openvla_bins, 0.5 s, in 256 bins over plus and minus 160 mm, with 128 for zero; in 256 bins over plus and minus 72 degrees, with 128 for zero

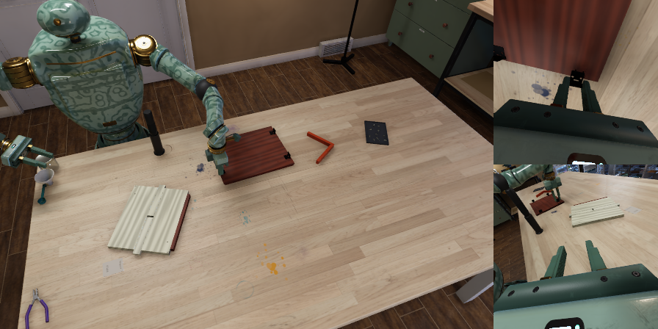R -728 -16 1192, 92 32 21, -11 74 -66, 38. L -108 18 1304, 0 64 77, 35 72 -60, 23. Base. Camera 1030, -1 -67 -74

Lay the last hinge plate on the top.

128 128 128 128 128 128 88 132 134 133 135 126 130 1 128 128 128
